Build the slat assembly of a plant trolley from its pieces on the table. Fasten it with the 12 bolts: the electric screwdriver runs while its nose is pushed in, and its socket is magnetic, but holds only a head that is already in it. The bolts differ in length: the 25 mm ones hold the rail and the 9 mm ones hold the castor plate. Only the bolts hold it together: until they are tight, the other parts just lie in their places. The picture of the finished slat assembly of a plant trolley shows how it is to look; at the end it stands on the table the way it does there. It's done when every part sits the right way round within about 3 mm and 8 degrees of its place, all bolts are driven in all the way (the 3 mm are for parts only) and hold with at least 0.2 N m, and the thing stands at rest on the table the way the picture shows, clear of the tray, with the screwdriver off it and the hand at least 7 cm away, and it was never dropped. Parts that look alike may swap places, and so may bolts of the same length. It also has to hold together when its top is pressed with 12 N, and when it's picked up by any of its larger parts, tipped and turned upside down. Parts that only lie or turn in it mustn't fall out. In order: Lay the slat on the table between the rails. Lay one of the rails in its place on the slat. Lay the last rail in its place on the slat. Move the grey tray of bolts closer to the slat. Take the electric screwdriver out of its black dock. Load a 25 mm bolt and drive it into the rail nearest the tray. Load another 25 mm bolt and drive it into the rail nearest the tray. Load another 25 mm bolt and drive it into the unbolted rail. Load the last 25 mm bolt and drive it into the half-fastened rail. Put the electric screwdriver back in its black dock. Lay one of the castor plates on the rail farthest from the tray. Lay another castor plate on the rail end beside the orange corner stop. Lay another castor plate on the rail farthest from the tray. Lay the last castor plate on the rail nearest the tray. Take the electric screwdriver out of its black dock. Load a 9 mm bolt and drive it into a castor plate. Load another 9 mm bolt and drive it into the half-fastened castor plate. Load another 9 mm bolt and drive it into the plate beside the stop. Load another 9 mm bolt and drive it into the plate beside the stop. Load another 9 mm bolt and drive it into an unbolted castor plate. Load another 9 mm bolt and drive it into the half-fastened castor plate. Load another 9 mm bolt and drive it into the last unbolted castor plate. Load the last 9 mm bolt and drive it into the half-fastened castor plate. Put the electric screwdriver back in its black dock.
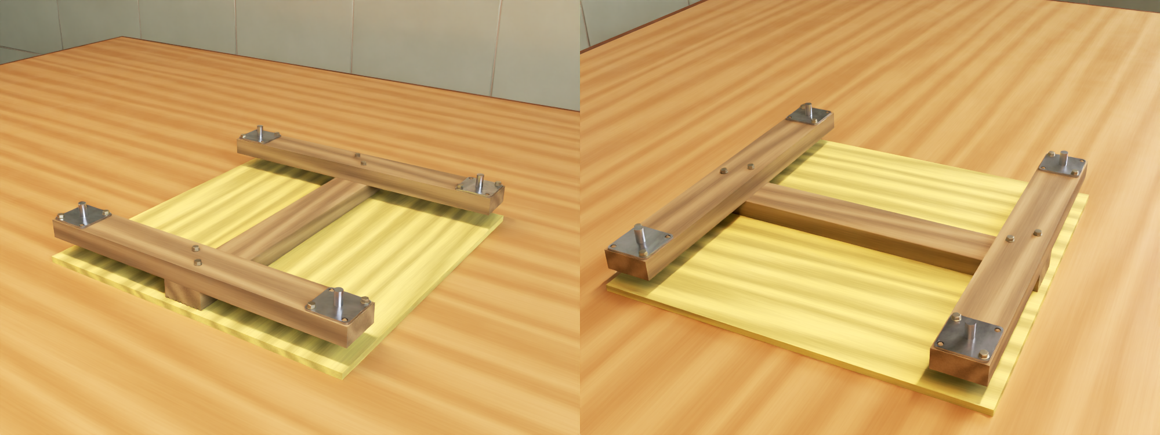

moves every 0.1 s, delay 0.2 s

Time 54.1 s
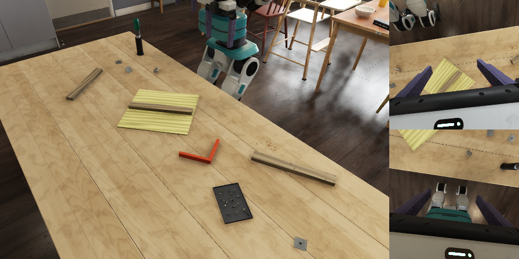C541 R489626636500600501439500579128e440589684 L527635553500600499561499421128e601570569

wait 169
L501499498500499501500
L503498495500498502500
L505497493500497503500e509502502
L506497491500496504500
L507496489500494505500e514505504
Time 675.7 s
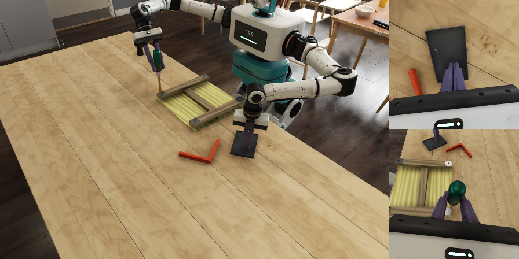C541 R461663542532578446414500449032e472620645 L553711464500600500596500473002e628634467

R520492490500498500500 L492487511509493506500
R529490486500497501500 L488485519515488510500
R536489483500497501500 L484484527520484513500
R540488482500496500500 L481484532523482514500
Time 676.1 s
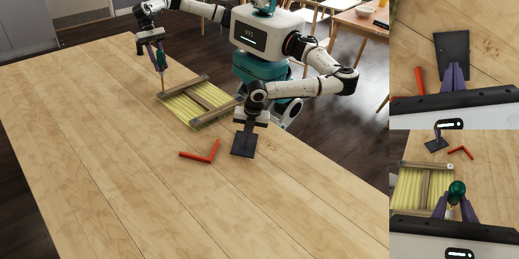C541 R468661539533578447415500447032e473618643 L550706467492599510598509483002e632635467

R540487481499496499500 L479487534526482513500
R540487480499496499500 L478488535528482512500e514507503
R541487479500496500500 L477487534530483511500
R542488479500496500500 L478486533531485509500
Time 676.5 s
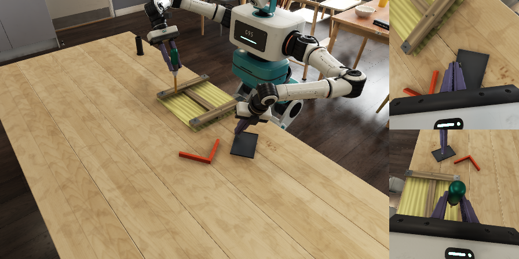C541 R483657531535578449418500443032e474615639 L543700480471589535596527512002e637638468

R541488478500496500500 L479486533532486508500
R540488478500496500500 L480486534532488507500
R540488478499496500500 L482487533532490506500
R538491480499496499500 L483491529529492505500
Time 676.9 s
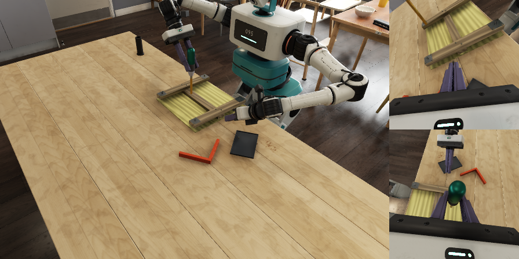C541 R501652521538579451421500438032e477609629 L534694495449560561585525547002e641642469

R536495483500496499500 L483494522525494504500
R530499486499497500500 L486496515518496503500
R523503488499498500500 L491499510510498502500e492506498
R514505492e506501490 L496500506
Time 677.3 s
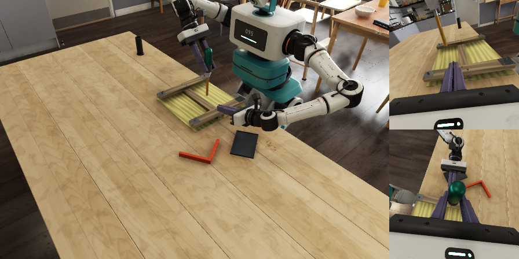C541 R520648511542578454426500433032e482605616 L525690508437523574576503565002e638651469

R506505496500499500500 L499499503501500500500
R502503499 L500500501
R501502501
hold
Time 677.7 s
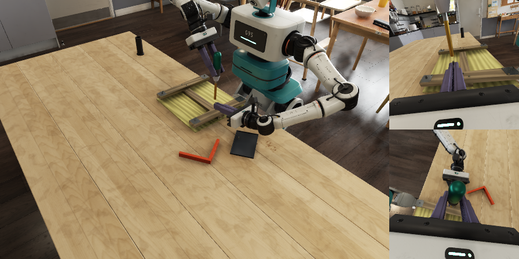C541 R525650508542578455427500432032e484605613 L523689510435518574575500566002e637651469

hold
hold
hold
hold
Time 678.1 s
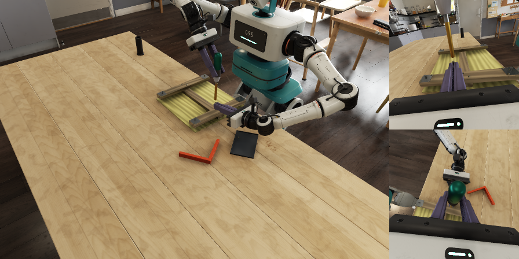C541 R525651509542578455427500432032e483605613 L523690510436518574576500565002e637651469

hold
hold
R501501499
R502504498
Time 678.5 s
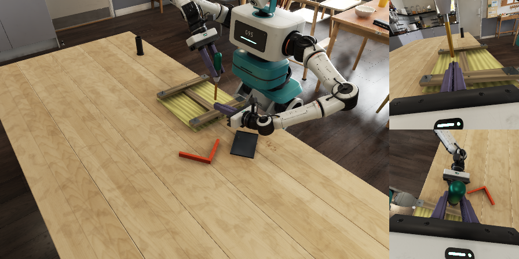C541 R525651509542578455427500432032e483605613 L523690510436518574576500565002e637651469

R502505498
L501499500
hold
hold
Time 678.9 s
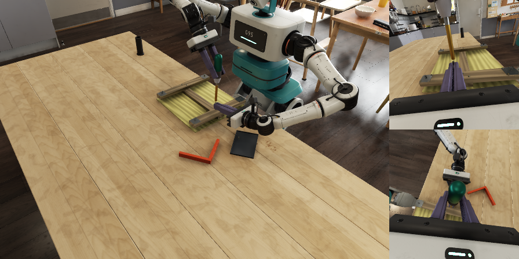C541 R526652508542578455427500432032e483606612 L523690510436518574576500565002e637651469

hold
hold
R500500500
R499502500
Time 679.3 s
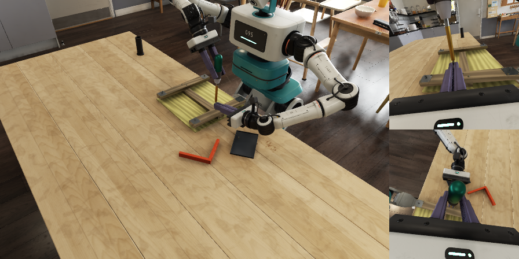C541 R526653508542578455427500432032e483606612 L524689510436518574576500565002e637651469

R499504500
R499504500
R500504501
R500505501
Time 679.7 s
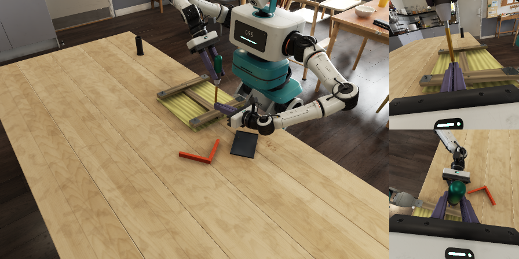C541 R526653508542578455427500432032e483607612 L524690510436518574576500565002e637651469

R500506501
R500507501
L499497501503500503500
R500506500 L499496501505500504500
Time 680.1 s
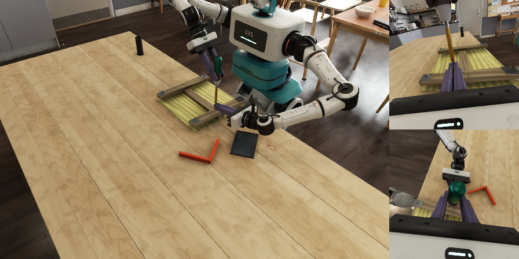C541 R526655508543578454427500432032e483607612 L524690510436519574576500566002e637651469

L499497501506500505500
R500505500 L499498501506500506500
L499498501506500506500
L499498501505500505500
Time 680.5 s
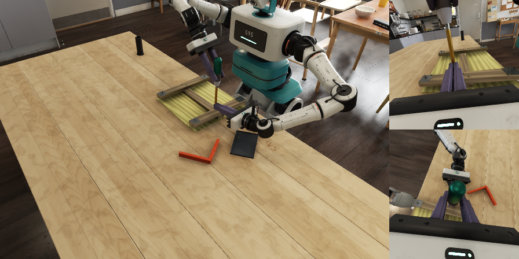C541 R526655508543578454427500432032e482608612 L523690510435512575576500566002e636653469

L499497500503500503500
R501505500 L499497500502500502500
R501503500
R501501500 L500498501
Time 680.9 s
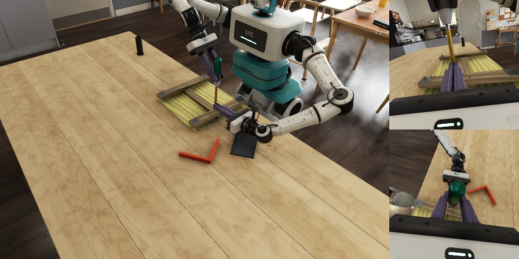C541 R526656508543578454427500432032e483608612 L523690510435504576576500565003e635656469

R502499500
R502499500
R501500500
hold
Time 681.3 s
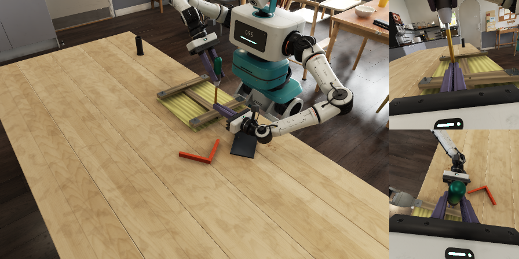C541 R526655508542578454427500432032e483607612 L523690510435503576576501565002e635657469

hold
hold
hold
hold
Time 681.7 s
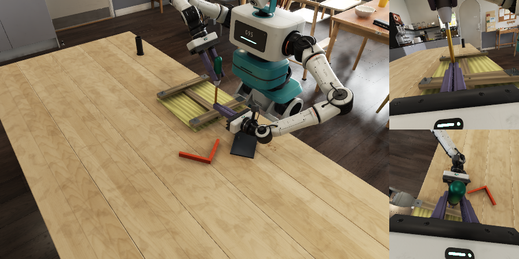C541 R526655508542578454427500432032e483607612 L523690510435502576576501565002e635657469

L500499500
hold
hold
hold
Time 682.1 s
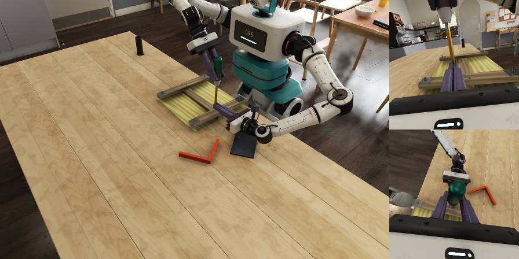C541 R526655508542578454427500432032e483607612 L523690510435502576576500565002e635657469

L500499500500500500515
L500499500500500500511
hold
hold
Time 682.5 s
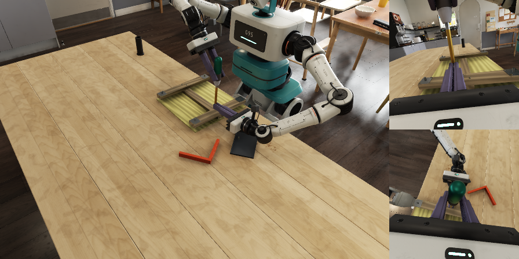C541 R526655508542578454427500432032e483607612 L523690510435503576576500565002e635656469

hold
hold
hold
hold
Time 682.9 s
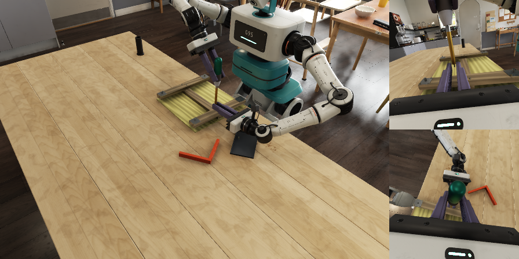C541 R526655508542578455427500432032e483607612 L523689510435502576576501565013e635656469

hold
hold
R500499501
R498498504 L502501498499500499500
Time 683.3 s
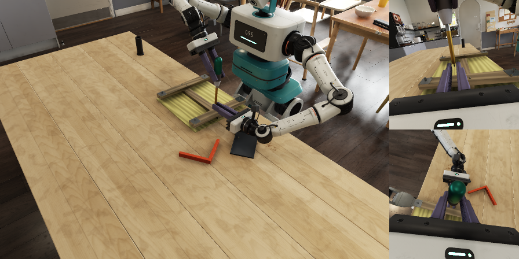C541 R526655507542578455427500432032e483607612 L523690510435502576576500565013e635657469

R496497509 L504501495497500498500
R495498518500498500500 L508503490491501497500
R493499528500496500500 L512505485484501494500
R491500540500495500500 L514507482478502491500
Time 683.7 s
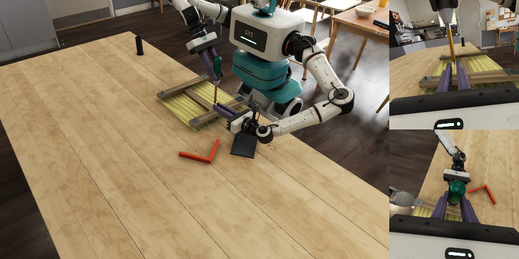C541 R525655509542578455427500432032e482607614 L524690509435505576576501565013e635656469

R491501549501494500500 L515509479473504489495
R493501553501494500500 L516511476471505487500
R496501554501494500500 L517512475470505486500
R498503554501493500500 L516511475471506486500
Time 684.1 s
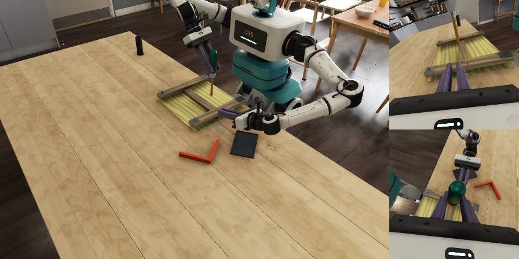C541 R522655526545578457432499427032e477609628 L529693501440536571579512560013e641647469

R498505554501493500500 L515510474471508486500
R496506555501493499500 L516511474472509484500e483482496
R495505556500493499500 L518511474472509483500
R495503555500493500500 L518512474473510483500
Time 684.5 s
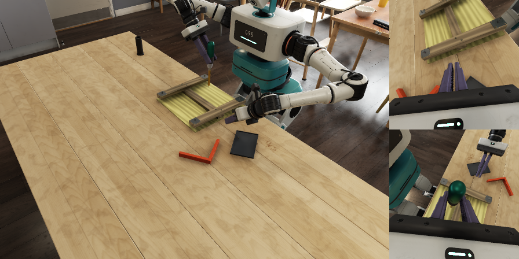C541 R520657553549579463440499420032e475615654 L537698489460579547588519543006e637638468

R494503553501493500500 L517513474475511483500
R494505551501493499500 L515511477479510484500
R496508548501494499500 L513510482483508486500e478489499
R498510540501495500500 L509508488488505490500
